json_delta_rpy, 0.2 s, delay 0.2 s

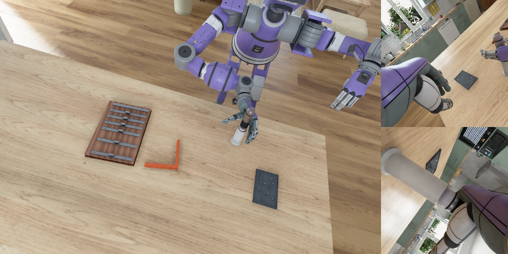R 619 -29 135, 90 -42 -11, 42 91 -7, 96, tips 15 -12 123, 21 106 124, 4 106 125, -12 106 122. L 490 284 293, 16 -6 -98, -93 34 -17, 15, tips 15 -32 125, 24 -62 126, 7 -62 125, -10 -40 66. Base. Camera 1223 -156 902, -59 -5 -81, -26 96 13

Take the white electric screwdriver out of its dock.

{"right": {"grip": 0.23, "thumb": {"thumb_x": 13.1, "thumb_y": 44.2, "thumb_z": -0.9}, "index": {"index_x": 0.0, "index_y": -57.2, "index_z": -23.6}, "middle": {"middle_x": 0.0, "middle_y": -53.1, "middle_z": -20.0}, "ring": {"ring_x": 0.0, "ring_y": -37.2, "ring_z": -2.9}}, "left": {"grip": 0.16}}
